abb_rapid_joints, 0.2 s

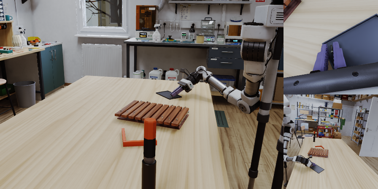R joints 114 30 -62 98 -100 88 -56, 589 -360 25, 74 38 -55, 40 -91 -10, 12. Torso joints 636. Base. Camera 547 1205 494, 14 -95 -29, -99 -15 1
MoveAbsJ [114.5,29.7,-62.4,98.2,-99.6,87.8,-56.5], vmax, fine, tool0;
g_MoveTo 12.1;
Set_torso [635.9];
Set_base [0.0,0.0,0.0];

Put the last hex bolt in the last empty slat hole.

MoveAbsJ [114.3,29.8,-62.3,97.9,-99.6,87.7,-56.6], vmax, fine, tool0;
Set_base [0.0,0.1,0.0];
